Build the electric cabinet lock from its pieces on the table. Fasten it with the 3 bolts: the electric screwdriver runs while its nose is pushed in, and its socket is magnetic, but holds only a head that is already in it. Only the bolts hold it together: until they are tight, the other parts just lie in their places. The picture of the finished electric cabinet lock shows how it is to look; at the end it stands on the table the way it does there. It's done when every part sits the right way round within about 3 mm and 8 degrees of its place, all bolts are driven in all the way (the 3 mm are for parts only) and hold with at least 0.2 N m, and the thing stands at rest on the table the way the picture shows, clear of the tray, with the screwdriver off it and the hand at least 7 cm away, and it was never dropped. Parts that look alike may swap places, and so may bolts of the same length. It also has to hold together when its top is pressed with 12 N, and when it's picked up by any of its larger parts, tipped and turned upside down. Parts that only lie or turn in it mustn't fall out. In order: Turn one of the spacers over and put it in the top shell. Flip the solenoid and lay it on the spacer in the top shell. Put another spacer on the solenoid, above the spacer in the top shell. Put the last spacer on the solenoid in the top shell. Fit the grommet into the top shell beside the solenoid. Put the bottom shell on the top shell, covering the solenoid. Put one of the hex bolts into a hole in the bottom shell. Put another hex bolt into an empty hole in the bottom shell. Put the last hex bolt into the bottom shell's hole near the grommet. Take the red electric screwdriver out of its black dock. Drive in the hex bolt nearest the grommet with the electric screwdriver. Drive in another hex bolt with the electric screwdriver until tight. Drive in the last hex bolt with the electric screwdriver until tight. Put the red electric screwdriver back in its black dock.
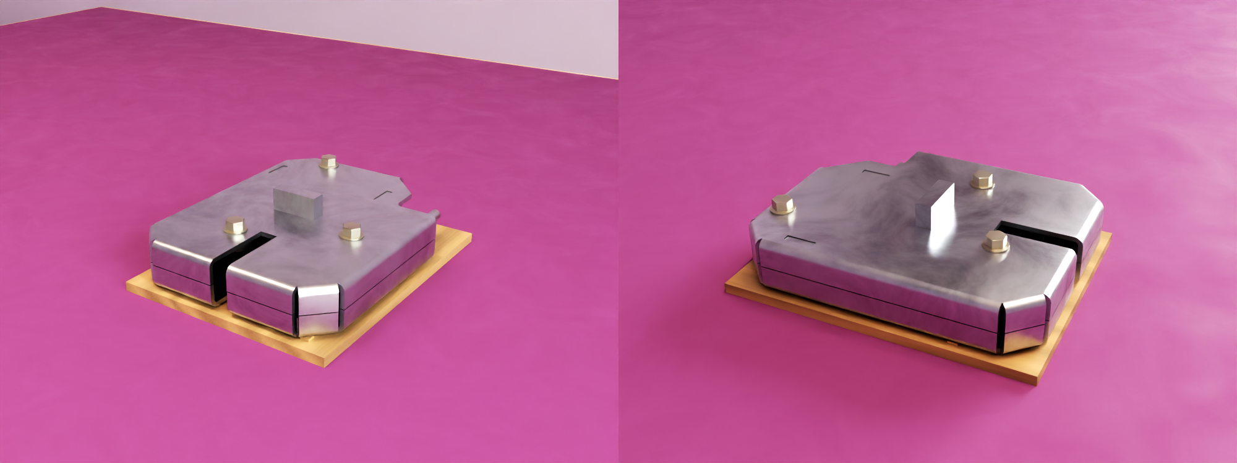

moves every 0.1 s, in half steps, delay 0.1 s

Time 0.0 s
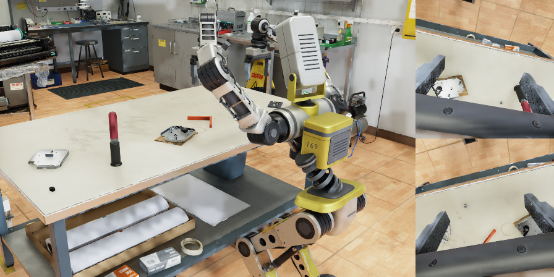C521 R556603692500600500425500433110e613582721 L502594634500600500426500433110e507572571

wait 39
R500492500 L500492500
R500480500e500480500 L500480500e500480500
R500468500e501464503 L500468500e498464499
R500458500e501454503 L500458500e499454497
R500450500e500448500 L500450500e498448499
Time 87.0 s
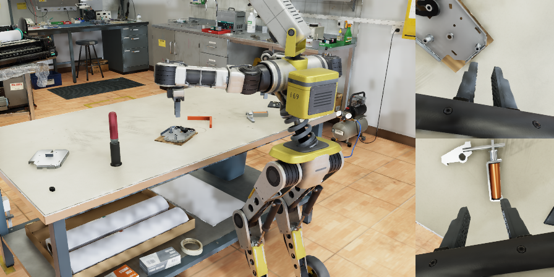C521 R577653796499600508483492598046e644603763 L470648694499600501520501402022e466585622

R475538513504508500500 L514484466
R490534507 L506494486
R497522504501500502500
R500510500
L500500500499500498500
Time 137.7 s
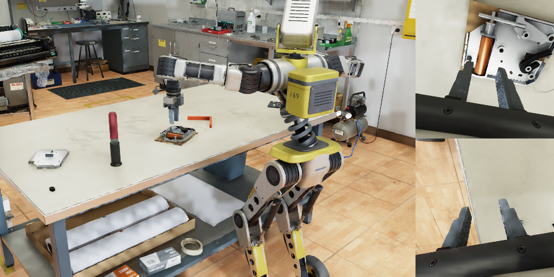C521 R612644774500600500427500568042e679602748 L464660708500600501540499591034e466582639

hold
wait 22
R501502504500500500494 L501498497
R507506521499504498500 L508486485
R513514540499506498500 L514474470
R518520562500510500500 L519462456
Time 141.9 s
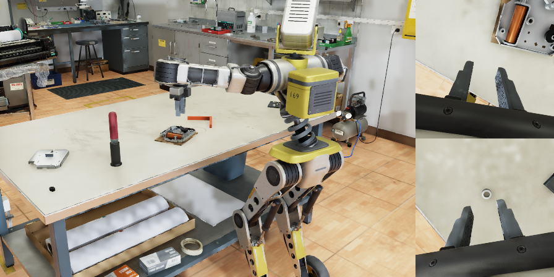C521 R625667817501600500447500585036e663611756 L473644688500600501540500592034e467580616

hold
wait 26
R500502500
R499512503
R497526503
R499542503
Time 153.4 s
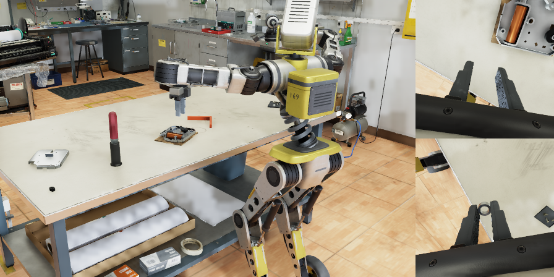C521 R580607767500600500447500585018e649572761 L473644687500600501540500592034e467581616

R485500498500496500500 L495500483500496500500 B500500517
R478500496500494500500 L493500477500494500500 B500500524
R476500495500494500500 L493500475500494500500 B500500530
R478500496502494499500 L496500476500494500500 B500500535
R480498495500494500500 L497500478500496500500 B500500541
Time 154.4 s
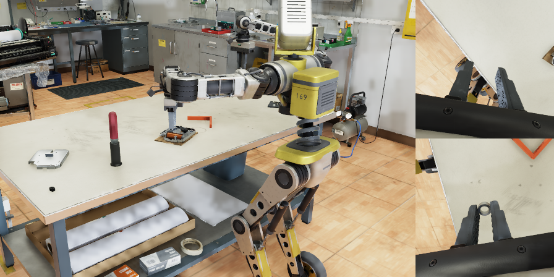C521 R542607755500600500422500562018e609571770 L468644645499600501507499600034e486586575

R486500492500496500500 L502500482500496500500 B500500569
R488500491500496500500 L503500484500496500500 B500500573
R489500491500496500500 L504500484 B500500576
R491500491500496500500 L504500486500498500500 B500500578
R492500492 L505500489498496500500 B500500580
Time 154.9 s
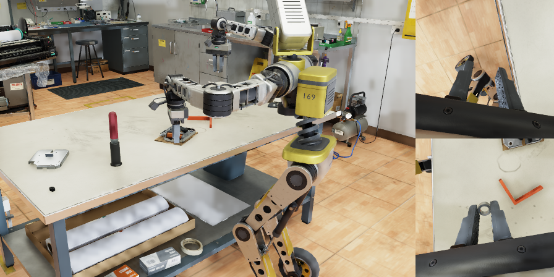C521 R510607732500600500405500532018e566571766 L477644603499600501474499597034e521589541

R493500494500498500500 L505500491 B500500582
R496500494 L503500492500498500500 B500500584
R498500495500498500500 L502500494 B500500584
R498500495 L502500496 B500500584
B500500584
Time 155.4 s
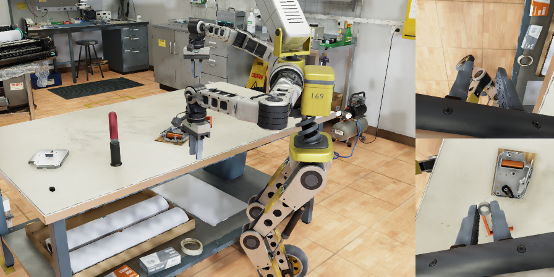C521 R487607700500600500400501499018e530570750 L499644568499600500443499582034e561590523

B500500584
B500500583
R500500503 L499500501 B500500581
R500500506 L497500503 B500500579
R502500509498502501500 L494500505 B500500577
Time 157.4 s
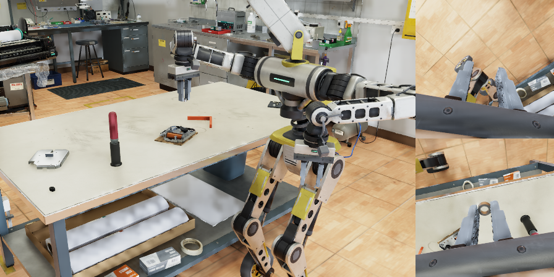C521 R482606616500600500426500432018e475572685 L579644526499600500403499522034e650582532

R493500519500504500500 L478500501500506500500 B512500500
R496500511 L486500500 B524500500
R495502505502502500500 L492502499 B535500499
R496502501 B545500499
B553500499
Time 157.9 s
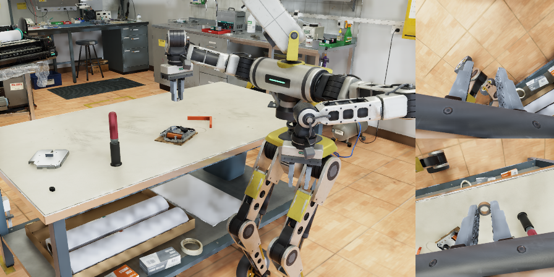C521 R472606612500600500424500435018e464573679 L566644518499600500403499526034e636581522

B559500500
B563500499
L498500500 B565500499
R500500502 B565500499
B562500499
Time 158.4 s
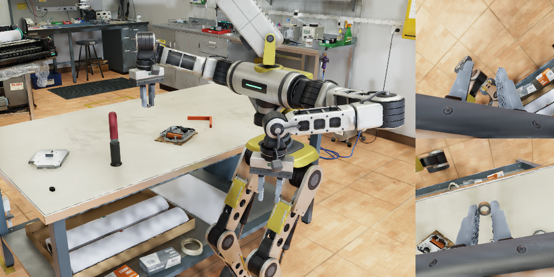C521 R449606593500600501424500435018e444572661 L543644499499600500403499526034e615580504

B558500499
B551500499
R500500500 B543500499
B533500500
R502500500 L502500502 B522500500
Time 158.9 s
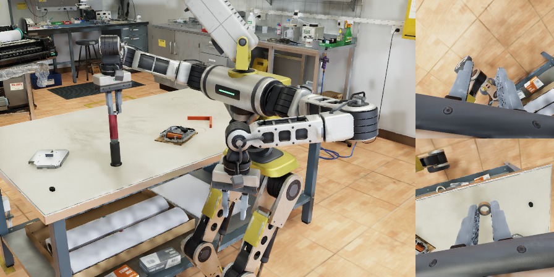C521 R425607573500600501424500435018e421573642 L519644479499600500404499526034e591580484

B510500500
R503498504 L500498502 B502500496
R500498512498502500500 L492498503500502500500 B499500486
R494500523498506500500e502496526 L476500504500506500500 B500500473
R490500534500510500500 L461500507500510500500 B501500461
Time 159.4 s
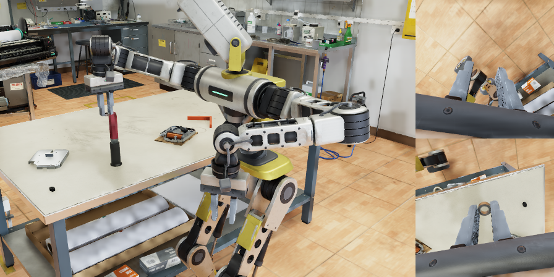C521 R421606572499600500422500437018e417573641 L512644476499600500404499529034e584580479

R492500540500510500500 L455498511500510500500 B501500451
R495500540500510500500 L458500514500510500500 B500500442
R498500538500510500500 L465500514498510501500 B500500434
R501500534502508499500 L468500513498508501500 B500500428
R501500525502506499500 L475500512500506500500 B500500425
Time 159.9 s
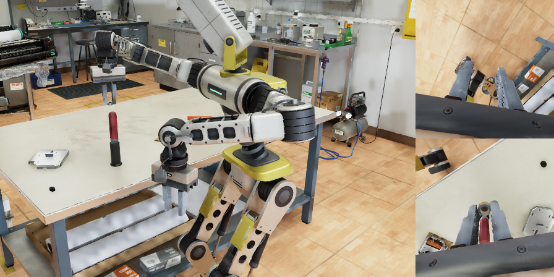C521 R418607609499600500406499465018e436574680 L475644489499600500418500558034e539576471

R501500517 L483500510 B500500424
R503498510500502500500 L491498505500502500500 B500500425
B500500428
R499500496 L505500497 B500500433
R495500487500496500500 L511500489501496502500 B500500440
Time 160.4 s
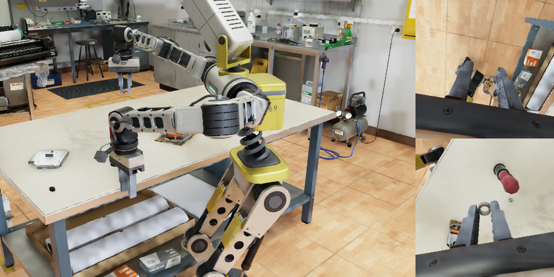C521 R425606642500600501400500492018e458574702 L446644511500600500438500578034e507576475

R490500479500494500500 L517500483501494502500 B500500449
R488500473500494500500 L519500476500494500500 B500500460
R486500469500492500500 L522500471500492500500 B500500471
R483500465500490500500 L527500468500490500500 B500500483
R481500461500490500500 L529500464500490500500
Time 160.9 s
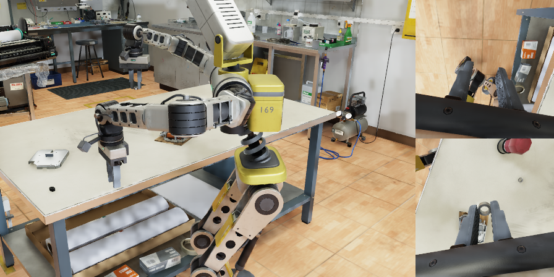C521 R431607655500600500400500505018e473573710 L435644523500600501448499586034e491578478

R482500463500490500500 L527502466500490500500
R487500473500492500500 L519502475500492500500
R493500486 L512500486
R497500495499498502500
hold
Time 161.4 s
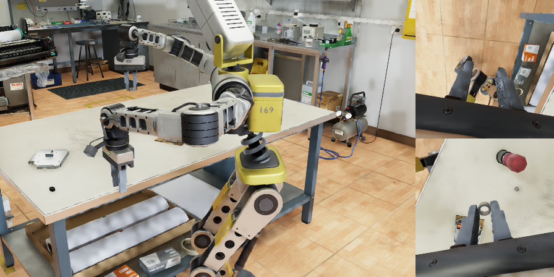C521 R428607648500600500400500499018e468572704 L441644516499600501443499582034e499581474

L500500500
hold
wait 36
R505510512500494500500
R513522527500488500500
R522534548500482500500
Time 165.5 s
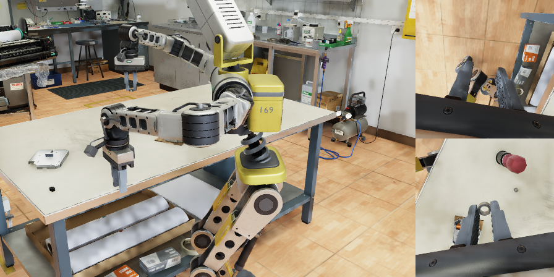C521 R429608650500600500400500495018e470574707 L440644516499600500443499582034e499581474

R527544566500476500500
R528550575500472500500
R526550573500472500500
R526552571500472500500
R525554572500472500500
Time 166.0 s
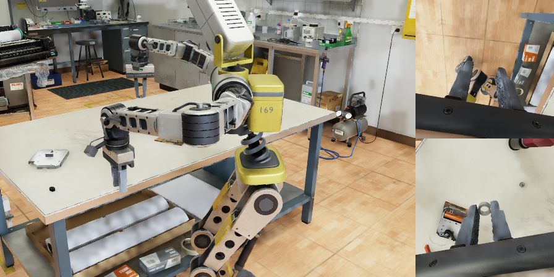C521 R436621668499600500404499472018e486583720 L440644516499600501443499582034e499581474

R526554573500472500500
R528554572501472498500
R529554570503472500500
R528552572502472501500
R528552575500472500500
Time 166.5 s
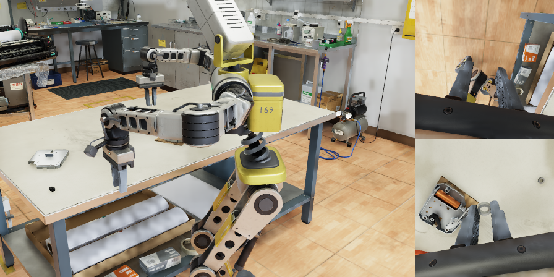C521 R443636688500600500415500447018e505589728 L440644516499600501443499582034e499581474

R528552577500472500500
R526550576500472500500
R529546573500472500500
R530548572500470500500
R528548572502470501500
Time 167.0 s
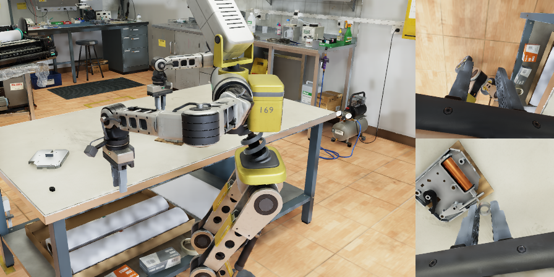C521 R451649708500600500432500427018e521590729 L440644516499600500443499582034e499581474

R528550572502472501500e538504499
R527550569500472500500
R524554555500478500500
R515556534502486501500
R508550518
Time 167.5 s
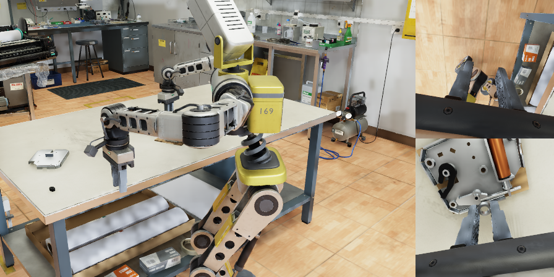C521 R458662725500600499450499413018e528590729 L440644516499600500443499582034e499582474

R502540507500498500500
R502526501
hold
R500500500
hold
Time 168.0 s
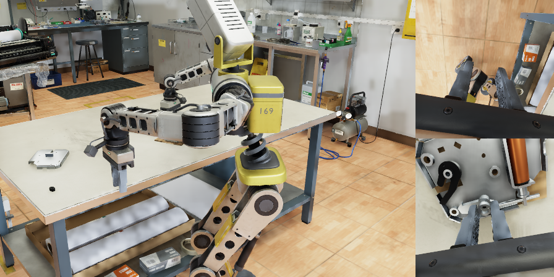C521 R459671727500600500453500412018e526590729 L440644516499600500443499582034e499582474

hold
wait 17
R499504502
R497508503
R497508503
R499506502
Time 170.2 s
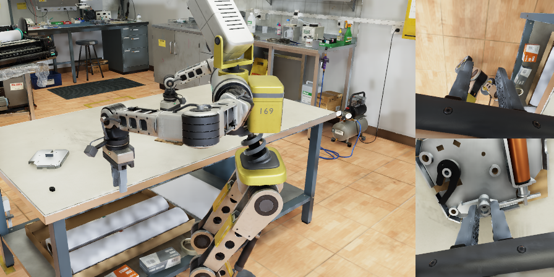C521 R458672727500600500453500412018e525591729 L440644516499600500443499582034e499582474

R499506502
R499506502
R499508502
R500510500
R500512500
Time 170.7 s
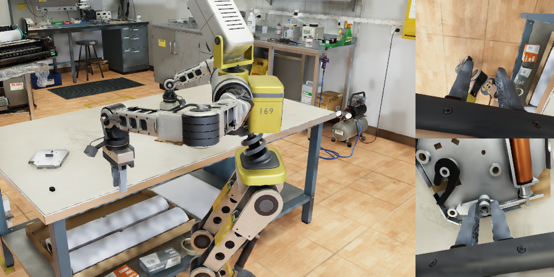C521 R458674728500600500453500412018e524591729 L441644516499600500443499582034e499582474

R500512500
R498510499
R500506500
R500506500
hold
hold
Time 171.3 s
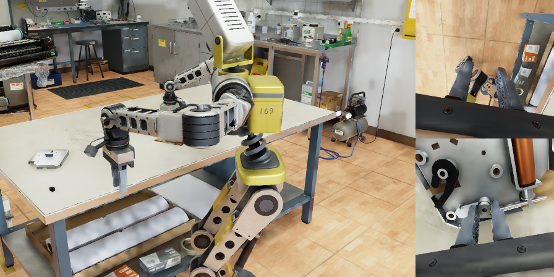C521 R458676728500600500453500412018e524591729 L441644516499600500443499582034e499582474

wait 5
R500506500500500500515
R500506500500500500504
R500502500
R502478501
R501448498
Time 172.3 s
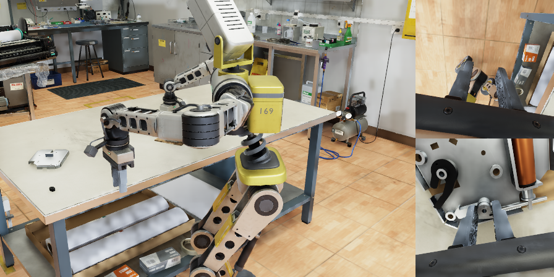C521 R458676728500600500453500412022e524591729 L440644516499600500443499582034e499582474

R500428500
R500426503e523502498
R499450502 Le500494500
R500482500e503502500
hold
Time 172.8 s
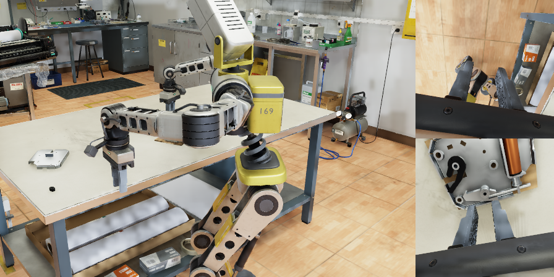C521 R458660728499600500453500412022e529590729 L440644516499600500443499582034e499581474

R500502500
hold
hold
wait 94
R500500500500500500514
R486500488500498500500
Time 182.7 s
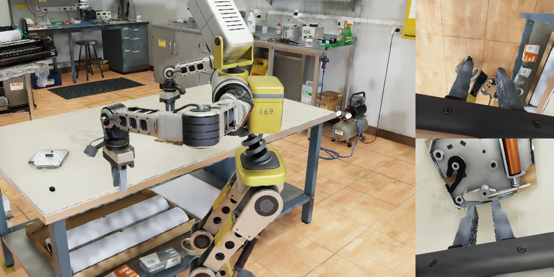C521 R458661728500600500453500412022e529590729 L440644516499600500443499582034e499582474

R467500471500496500500
R449500455500494500500
R440498445500494500500
R436500439500492500500
R433500436500492500500
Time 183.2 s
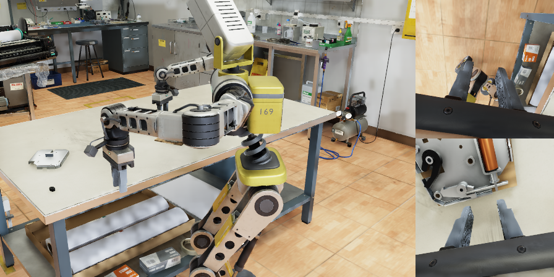C521 R448660719500600500456500410036e519592729 L441644516499600500443499582034e499582474

R433502436500492500500
R433502436500492500500
R433502436500492500500
R430502437502492501500
R429498438502492501500e421504466
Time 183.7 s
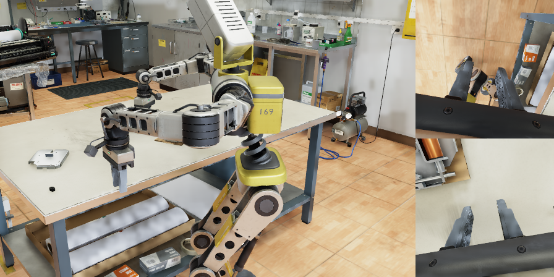C521 R430661702500600500464500407036e497595726 L441644516499600500443499582034e499582474

R432494438500492500500 Le500500500
R435498435500492500500e426502457
R436500433500492500500
R436498436499492502500
R438500440500492500500
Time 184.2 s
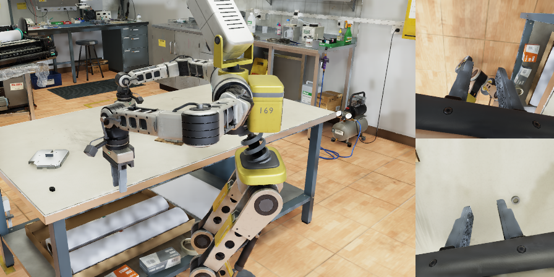C521 R412660684500600501471501404036e476597714 L440644516499600500443499582034e499581474

R449508452502492501500
R465520467
R482530484
R493532496
R499522502
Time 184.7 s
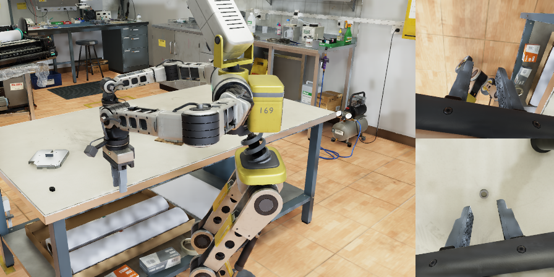C521 R400665673500600501476501403036e464600702 L440644516499600500443499582034e499581474

R500508500
hold
hold
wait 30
R500502500
R500512503
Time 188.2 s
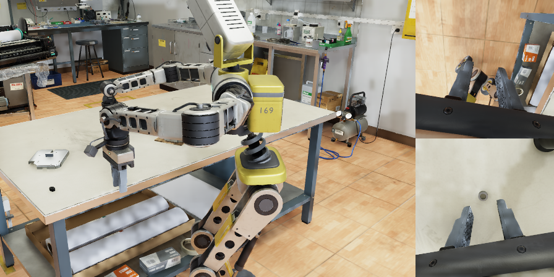C521 R400667673500600501476501403036e464600702 L440644516499600500443499582034e499581474

R499526504
R498540506
R498552506
R497552503500498500500
R496544499
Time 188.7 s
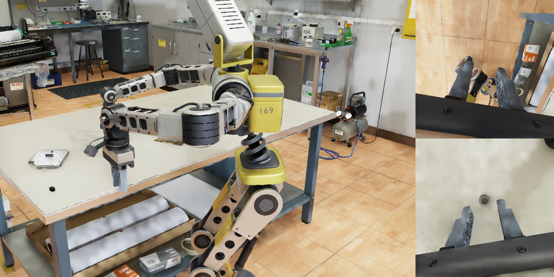C521 R399675674500600501476501403036e464604701 L441644516499600500443499582034e499581474

R498530499
R500518500
R500510500
hold
hold
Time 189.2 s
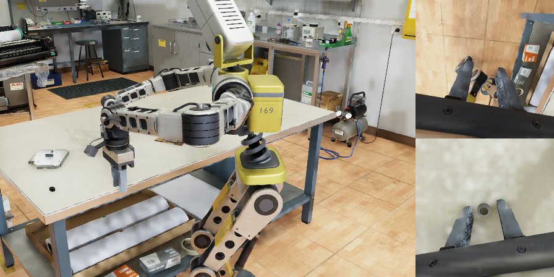C521 R399683674500600501476501403036e463608699 L441644516499600500443499582034e499581474

R500500500500500500464
hold
hold
hold
hold
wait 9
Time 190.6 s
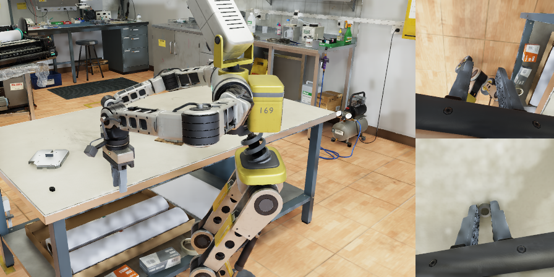C521 R399683674500600501477501403018e463608699 L440644516499600500443499582034e499581474

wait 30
R500496500
R500480500
R501462498
R503448500
R507442504500504500500
R525450517498516499500
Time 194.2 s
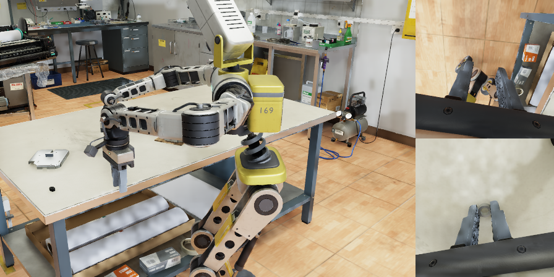C521 R399676674500600501477501403018e464604701 L440644516499600500443499582034e499581474

R544464528498530499500
R561480543500542500500
R573490553500548500500
R579494558498550499500
R581494560498550499500
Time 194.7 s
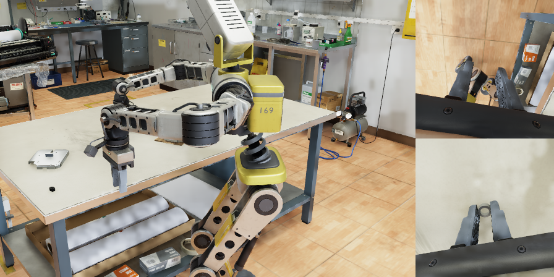C521 R412667683499600501449500414018e476600714 L440644516499600500443499582034e499581474

R579496556500550497500
R577498551500550497500
R574500552500550500500
R573498556500552500500
R572496557498552499500
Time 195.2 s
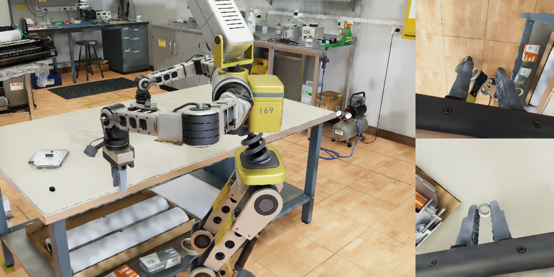C521 R436666700500600500412500452018e503595727 L440644516499600500443499582034e499581474

R573494556498550499500
R575496554500550500500
R575498554500550500500
R579498556498550499500
R583496554498550499500e586480493
